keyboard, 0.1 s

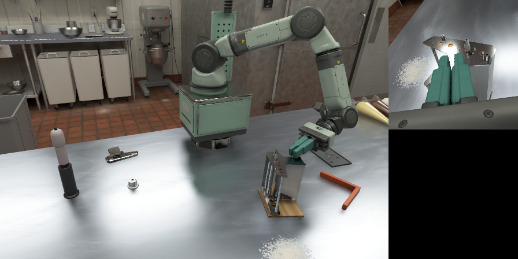R 310 405 680, -81 28 -51, -53 0 85, 6. Camera 579, 1 44 90, 100 -1 0

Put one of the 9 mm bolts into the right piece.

> f1 x6
